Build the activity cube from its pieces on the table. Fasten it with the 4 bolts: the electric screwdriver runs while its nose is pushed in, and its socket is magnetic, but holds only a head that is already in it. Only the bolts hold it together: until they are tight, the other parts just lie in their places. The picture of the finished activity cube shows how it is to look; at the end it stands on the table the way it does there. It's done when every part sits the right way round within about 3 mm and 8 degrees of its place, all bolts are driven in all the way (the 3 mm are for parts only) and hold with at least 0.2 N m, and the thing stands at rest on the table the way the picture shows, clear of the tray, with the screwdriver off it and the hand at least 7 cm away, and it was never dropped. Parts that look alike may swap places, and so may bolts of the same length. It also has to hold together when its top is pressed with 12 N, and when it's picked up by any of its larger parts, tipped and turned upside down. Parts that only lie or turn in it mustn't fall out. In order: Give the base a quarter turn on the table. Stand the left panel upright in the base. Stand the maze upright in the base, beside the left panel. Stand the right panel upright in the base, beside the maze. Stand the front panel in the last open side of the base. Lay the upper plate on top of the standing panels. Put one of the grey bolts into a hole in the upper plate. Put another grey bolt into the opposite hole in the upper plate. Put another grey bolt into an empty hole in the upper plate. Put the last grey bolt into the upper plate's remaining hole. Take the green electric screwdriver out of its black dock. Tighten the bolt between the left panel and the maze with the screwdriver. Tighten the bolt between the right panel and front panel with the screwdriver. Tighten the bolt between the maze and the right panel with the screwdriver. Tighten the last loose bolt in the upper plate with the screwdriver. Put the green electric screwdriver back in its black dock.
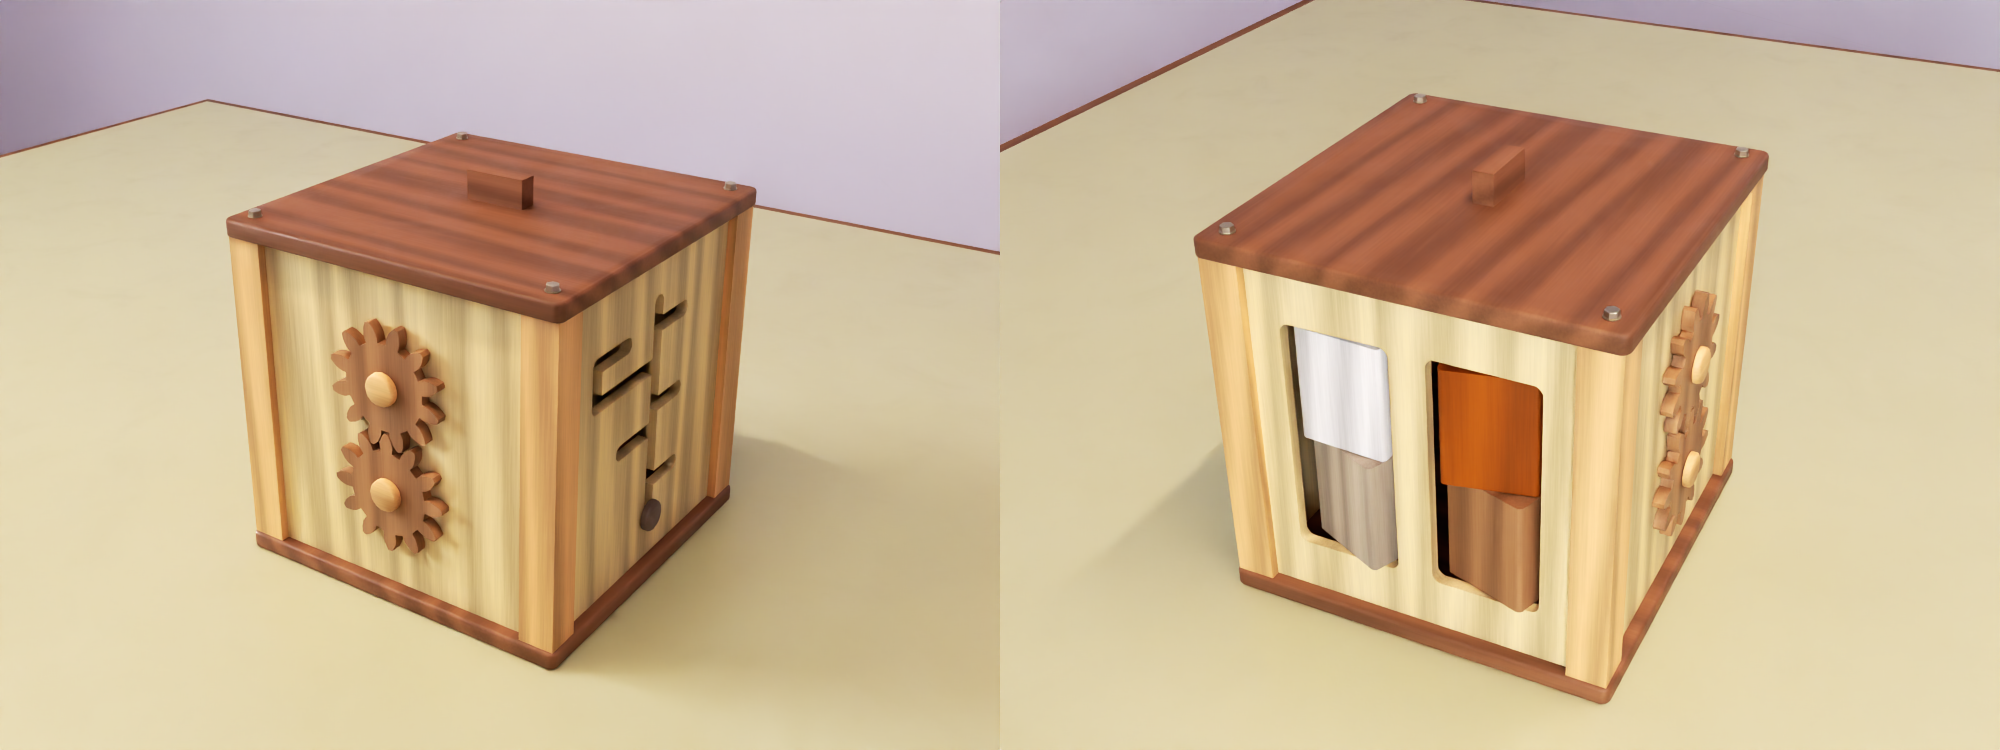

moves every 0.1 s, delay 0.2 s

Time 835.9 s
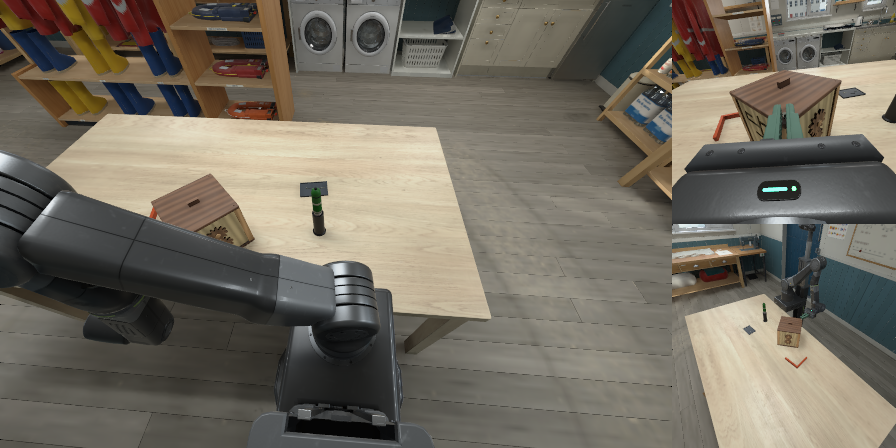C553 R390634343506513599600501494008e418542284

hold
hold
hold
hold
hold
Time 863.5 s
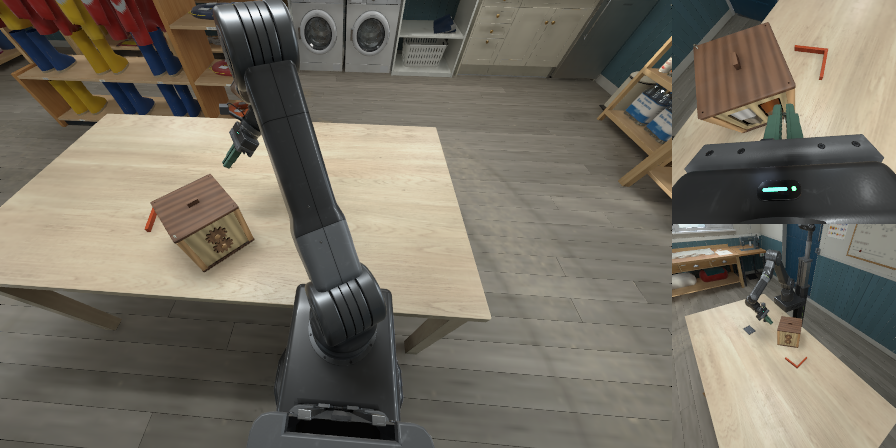C553 R404630404432563463455503589006e467534356

R475503491498501507500
R488502496499501503500
hold
hold
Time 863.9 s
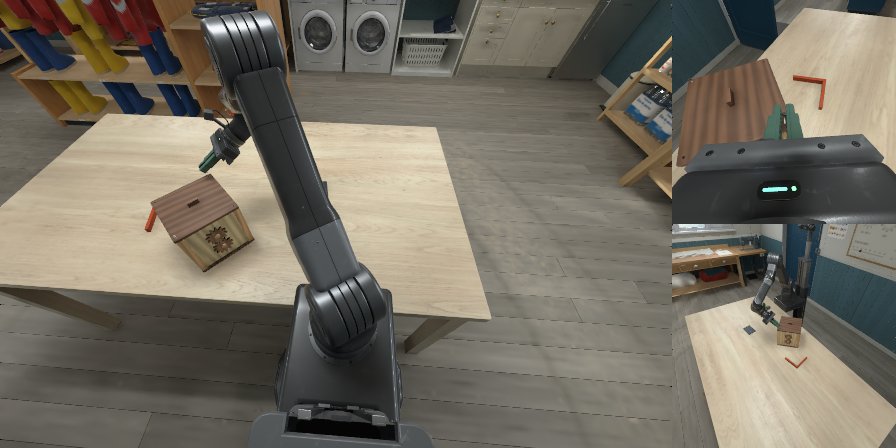C553 R390630399424552462455501590006e463537357

hold
hold
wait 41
R502501499501500501500
R504503499502500501500
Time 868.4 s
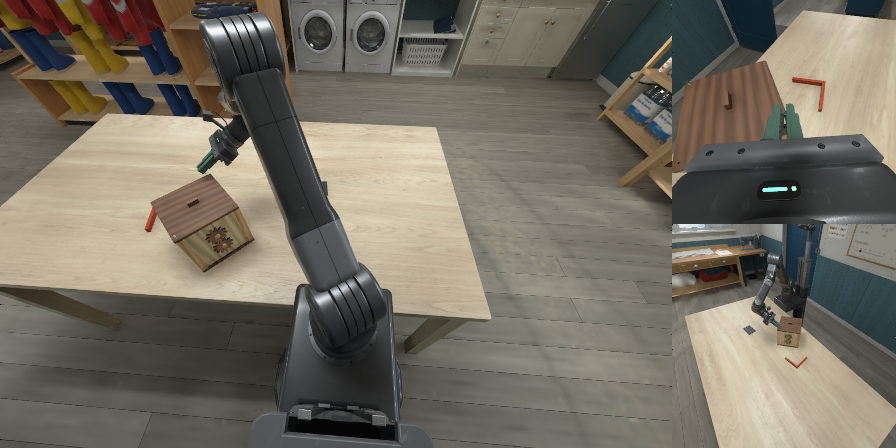C553 R390630400424552462456501590006e463537357

R505504499
R504503500501499501500
R502503500
R501503499501500500500
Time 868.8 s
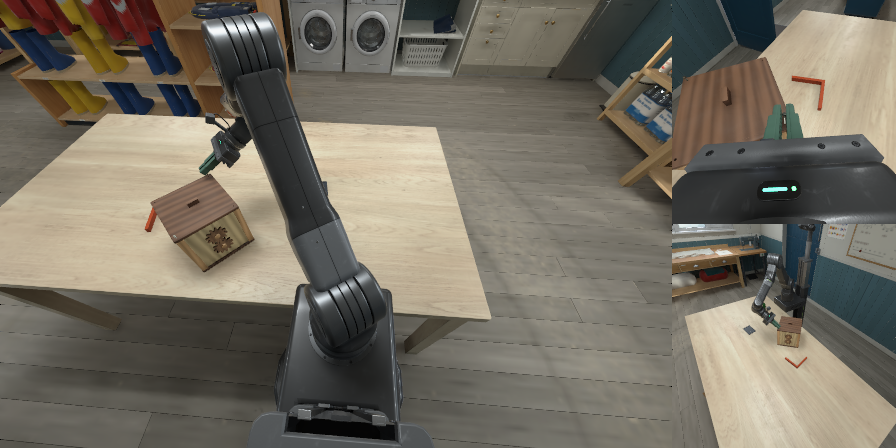C553 R391632400423552462455499589006e463537358

R500501498
hold
R499501498
R498501497
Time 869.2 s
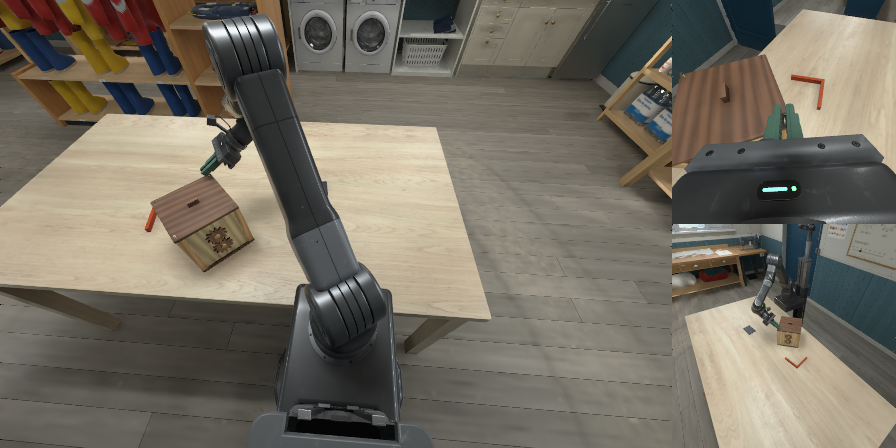C553 R391633400423552463455498589006e463538358

R498501497
R498501497499500501500
R500500499497500506500
R502498500494500513500
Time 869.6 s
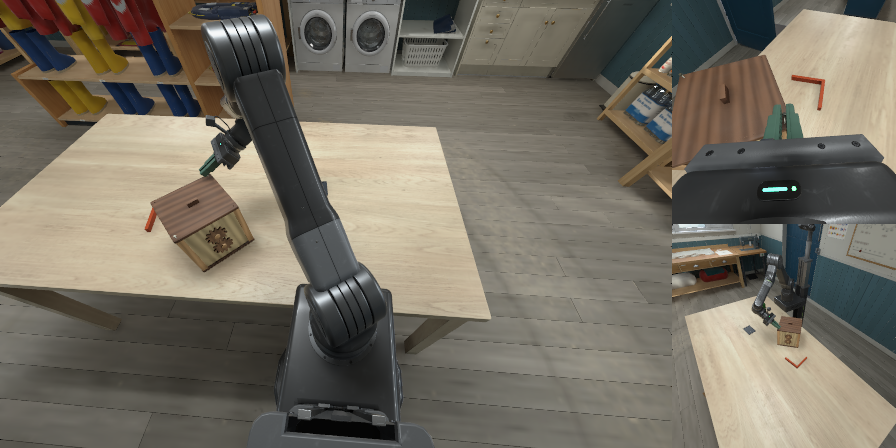C553 R390633399423552463455498589006e462538358

R504498500492500516500
R504498501492500517500
R504498501492500517500
R505499501492500516500
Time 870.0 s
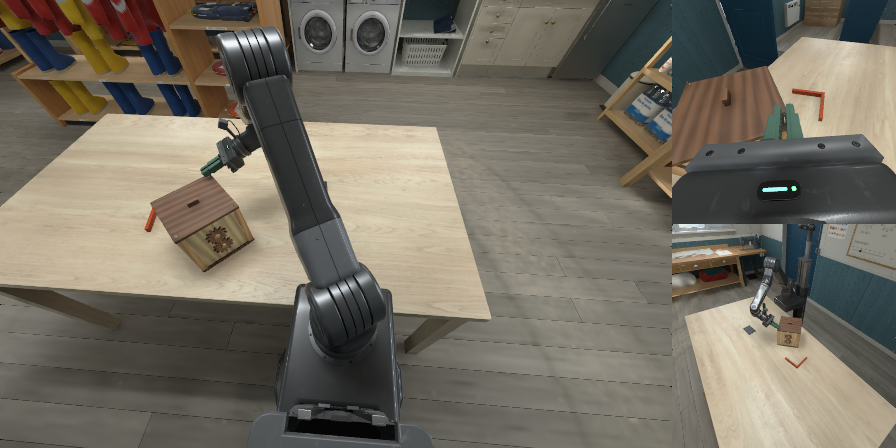C553 R391633400414530458456498590006e465545366

R504499501495500511500
hold
hold
R501499499
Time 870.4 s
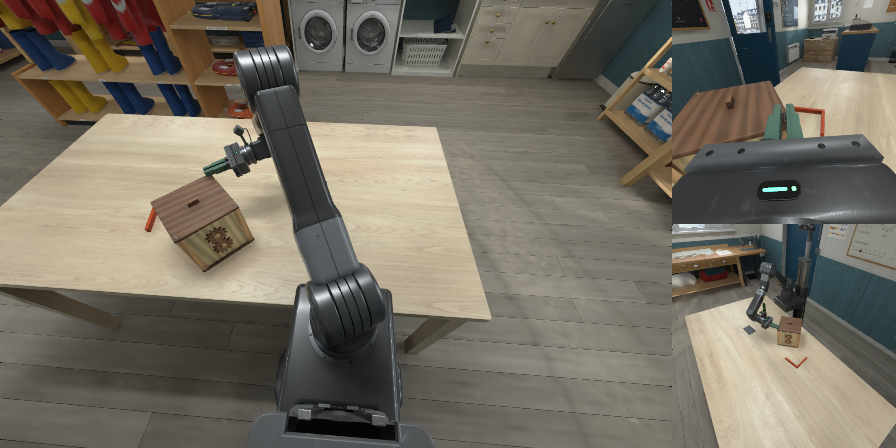C553 R393633400411513457456498590006e466551371

hold
hold
hold
hold
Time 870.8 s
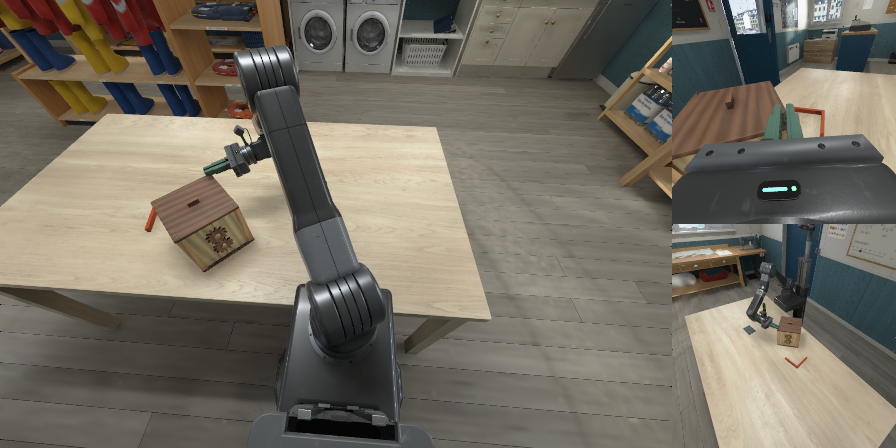C553 R392633400411513457456498590006e466551371

hold
hold
R501500499
R501501499
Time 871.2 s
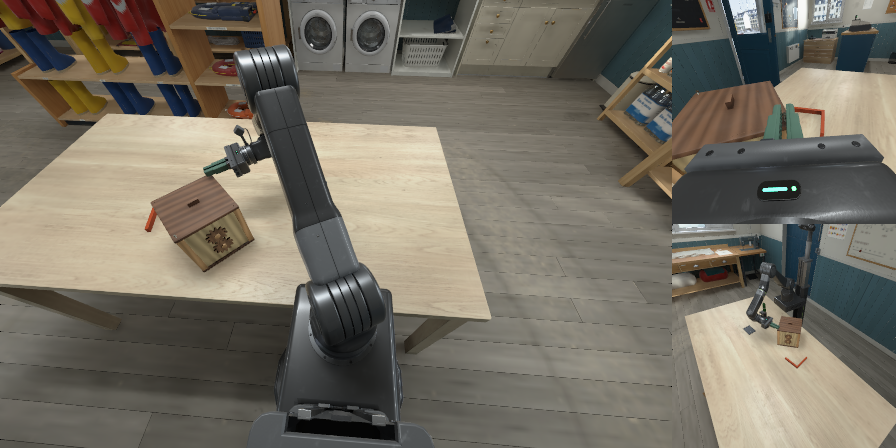C553 R392633400411513457456498590006e466551371

R501502499
hold
R502501499
hold
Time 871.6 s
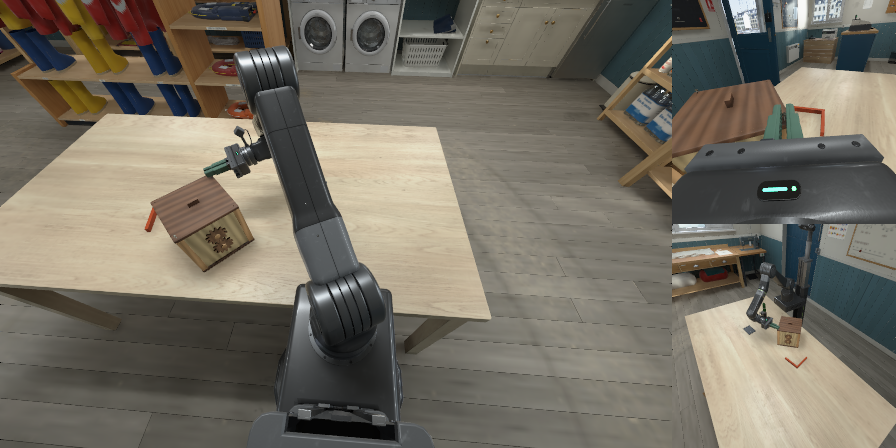C553 R392634400411513457456498590006e466552371

R502500500
hold
R501500500
hold
R500500500
R500500499
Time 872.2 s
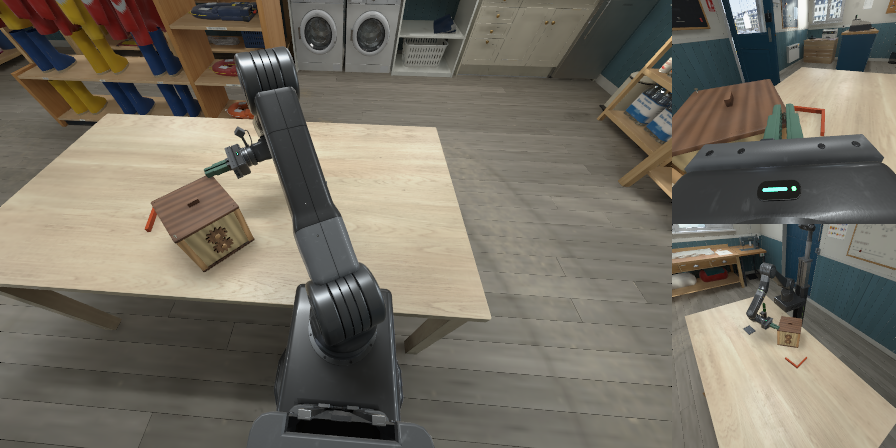C553 R392634401411513456456498590006e466552372

hold
R501500498
R502500499
hold
R502500500
hold
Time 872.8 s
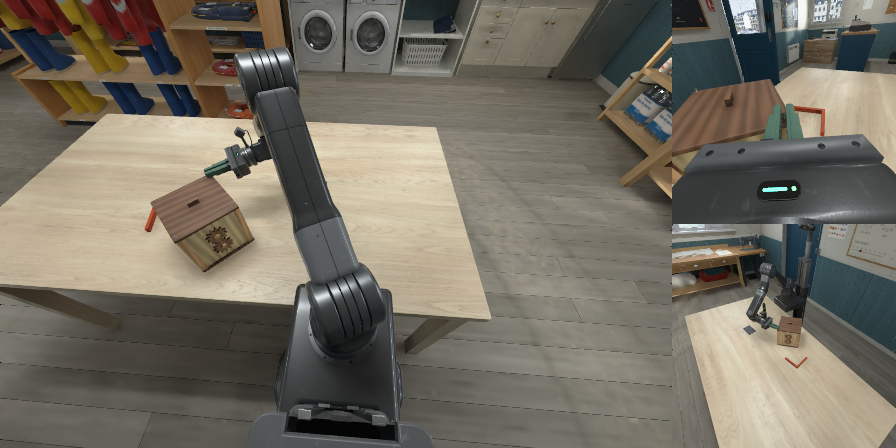C553 R393635400411513456456498590006e466552372

hold
hold
hold
hold
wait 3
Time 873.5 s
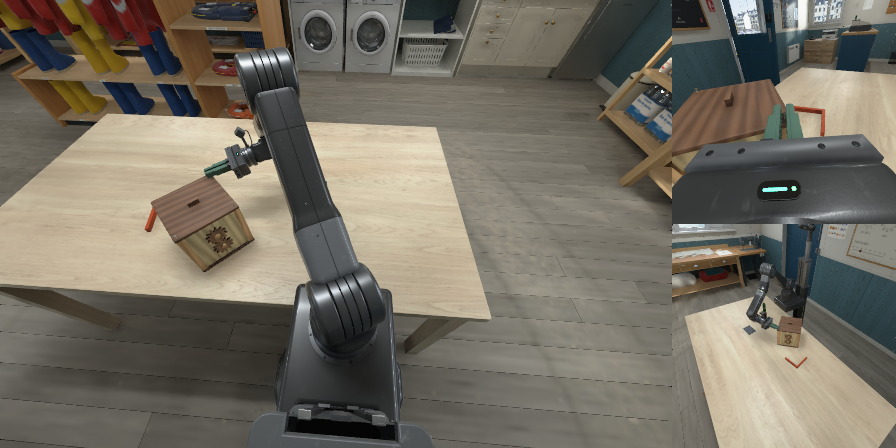C553 R393635400411512456456498590006e466552372

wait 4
R501500500501500499514
R501500500501500499505
R502500500
R502500500500501500500
hold
hold
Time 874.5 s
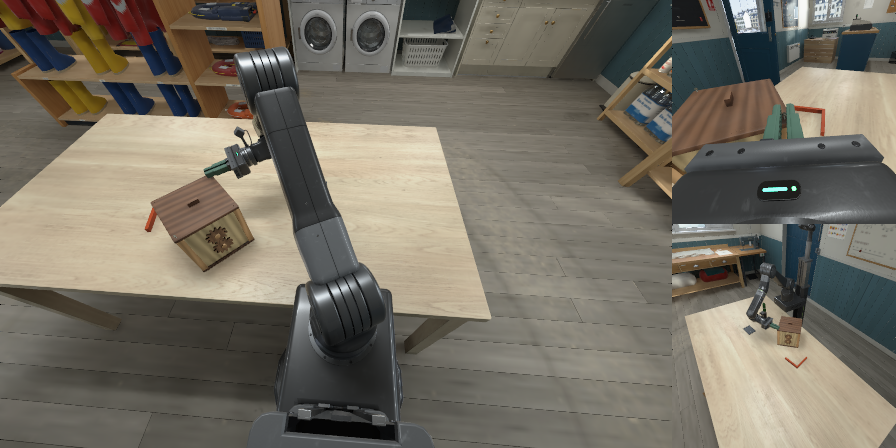C553 R393635401411513457456498590011e466552372

hold
hold
hold
hold
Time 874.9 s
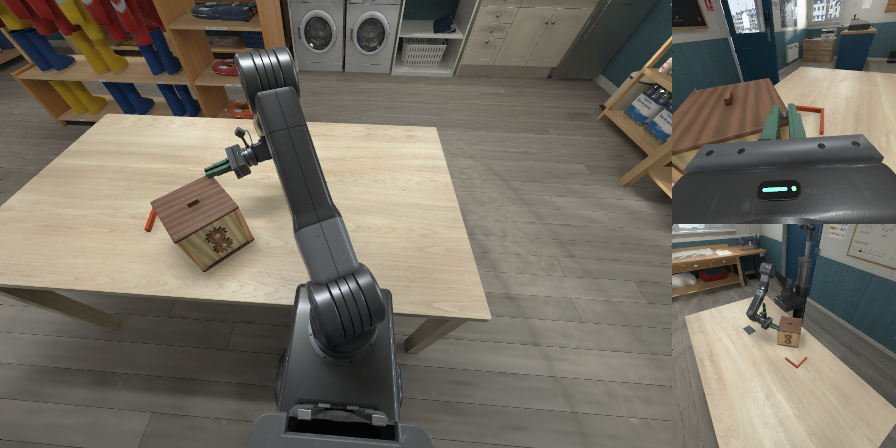C553 R393635401411513457457498590011e466552372

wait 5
R502496499
R503491500
R506485501
R509482503
R511482504
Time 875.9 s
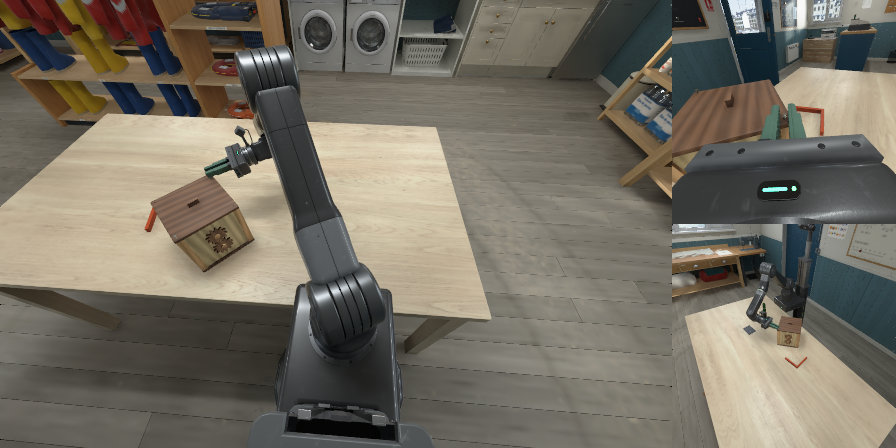C553 R393632401411513457457498590011e467550370

R512483505
R509488503
hold
hold
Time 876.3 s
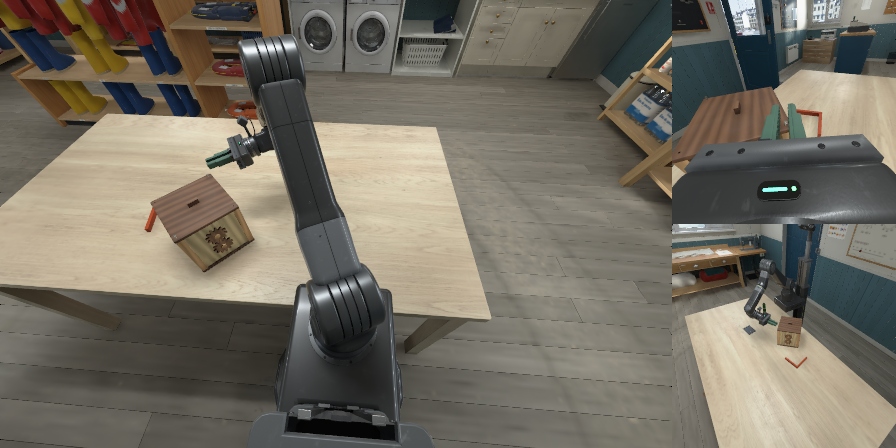C553 R398625403411513457457498590011e470546369

hold
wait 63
R501499500500500500503
R507502502501500497500
R515508505503501493500
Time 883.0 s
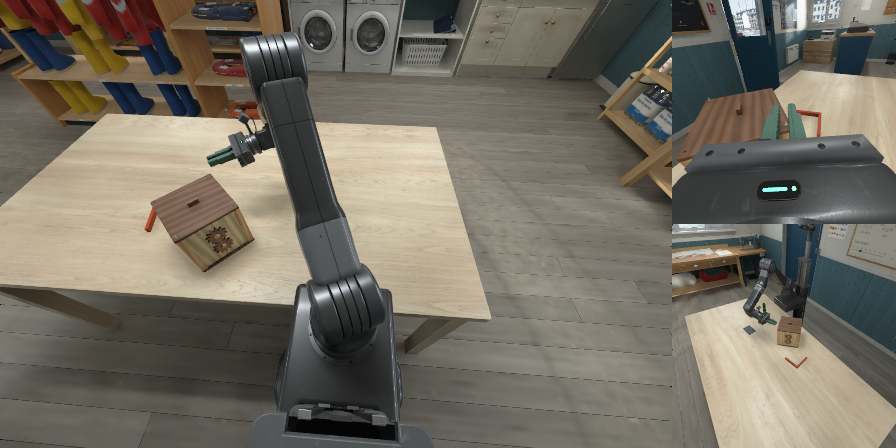C553 R398625403411513457457498590011e471546369

R521513507504502489496
R525516509504503486500
R527518509504503485500
R528519510505503484500
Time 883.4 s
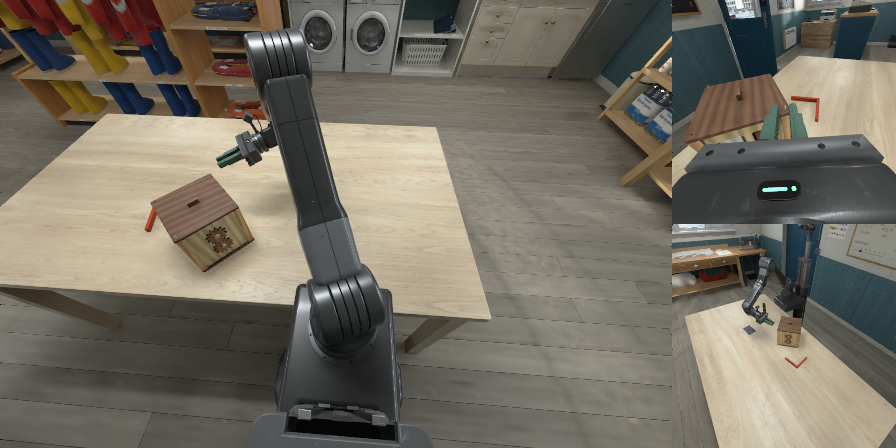C553 R406630407413529461459500591010e474543368

R529520511505504484500
R529520510505504484500
R529521510505503483500
R529521510506503483500
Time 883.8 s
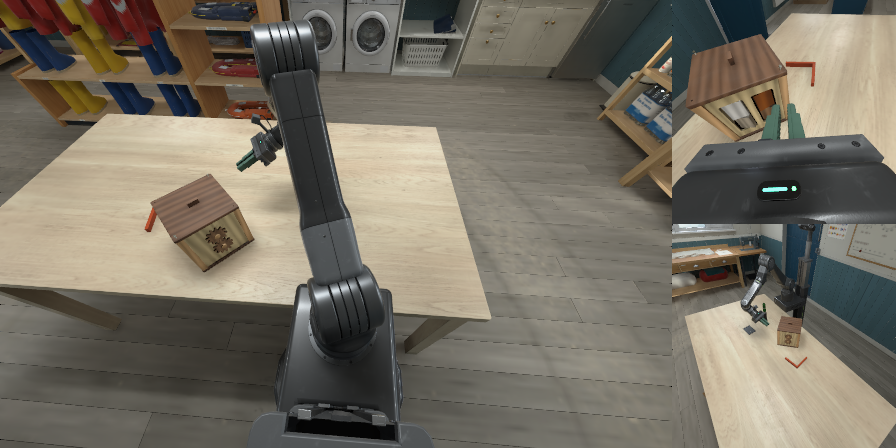C553 R419640412421552468465503593010e477540366

R529521510505503484500
R529520510505503484500
R529521511505504483500
R529520510505504483500
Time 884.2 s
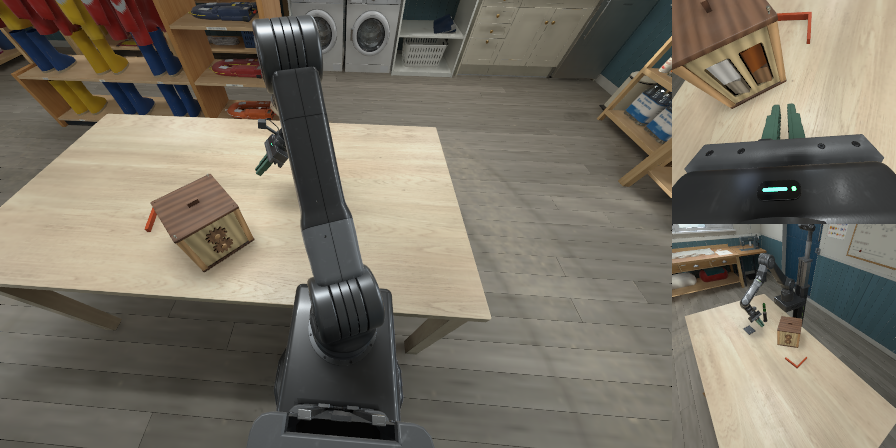C553 R432649417435572476470504595010e478539366

R530521510505503484500
R530521511506503484500
R530520511505503483500
R530519510505503483500
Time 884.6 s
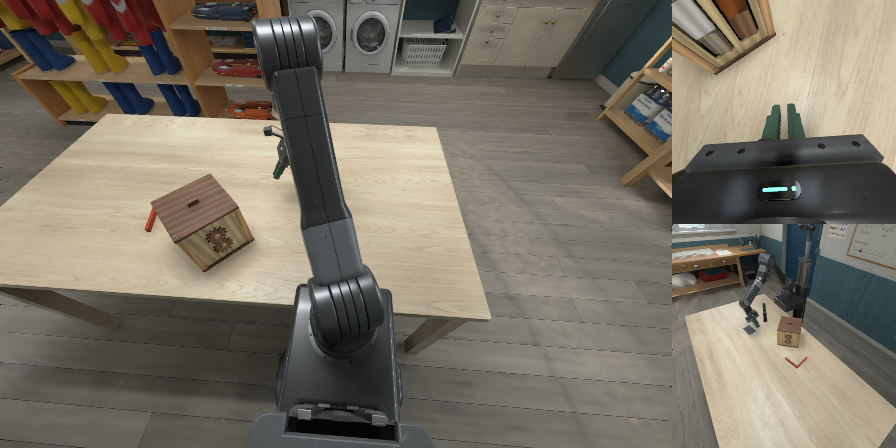C553 R445659422454587485476504597010e478540366

R530519510505503483500
R530519510505503483500
R530518510504503484500
R529516509504504484500
